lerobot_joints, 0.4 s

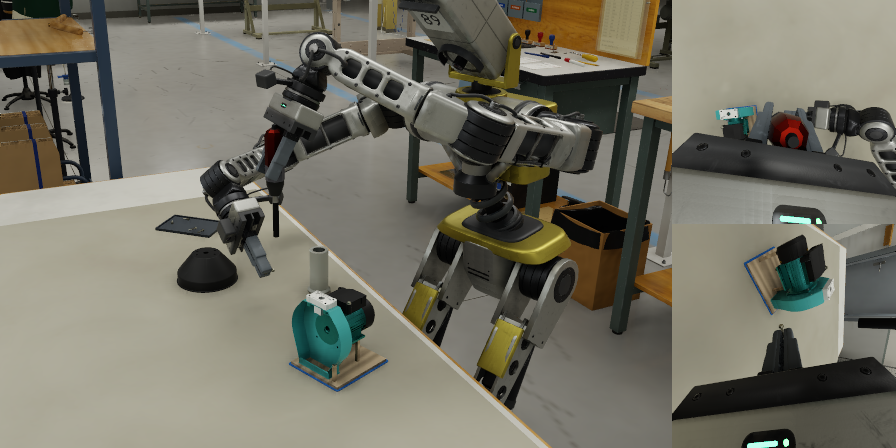R joints 59 38 -56 81 106 -61 37, 542 -78 131, 14 81 -57, 12 56 82, 3. L joints 104 4 -74 70 75 -93 49, 550 -42 330, 46 -12 -88, -26 -97 -1, 30. Torso joints 341. Base. Camera 1278 920 724, -62 -68 -38, -74 67 1
{"right_j1.pos": 58.5, "right_j2.pos": 37.7, "right_j3.pos": -55.7, "right_j4.pos": 81.1, "right_j5.pos": 106.3, "right_j6.pos": -61.5, "right_j7.pos": 36.6, "right_grip.pos": 2, "left_j1.pos": 103.9, "left_j2.pos": 4.5, "left_j3.pos": -74.2, "left_j4.pos": 70.1, "left_j5.pos": 75.0, "left_j6.pos": -92.5, "left_j7.pos": 49.4, "left_grip.pos": 27, "t1.pos": 340.9, "forward.pos": 0.0, "left.pos": 0.0, "turn_left.pos": 0.0}

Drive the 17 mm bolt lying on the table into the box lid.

{"right_j1.pos": 56.6, "right_j2.pos": 38.3, "right_j3.pos": -55.0, "right_j4.pos": 81.2, "right_j5.pos": 114.3, "right_j6.pos": -57.3, "right_j7.pos": 58.4, "right_grip.pos": 5, "left_j1.pos": 103.9, "left_j2.pos": 4.5, "left_j3.pos": -74.2, "left_j4.pos": 70.1, "left_j5.pos": 75.0, "left_j6.pos": -92.6, "left_j7.pos": 49.4, "left_grip.pos": 0, "t1.pos": 341.5, "forward.pos": -0.2, "left.pos": 0.0, "turn_left.pos": 0.0}
